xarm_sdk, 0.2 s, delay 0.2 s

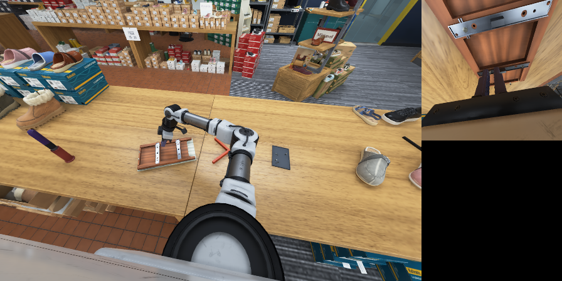R 701 358 68, -18 39 -90, -92 -40 1, 11. Base. Head 9 50. Camera 246 12 691, 64 10 -77, 16 -99 0
arm.set_servo_cartesian([700.5, 358.1, 68.2, 179.4, 25.7, -66.7])
arm.set_gripper_position(86)
base.move(0.0, 0.0, 0.0)
head.move(9.0, 49.9)

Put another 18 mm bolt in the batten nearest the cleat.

arm.set_servo_cartesian([711.9, 263.6, 73.1, 169.3, 17.5, -77.9])
base.move(0.0, 0.2, 0.0)
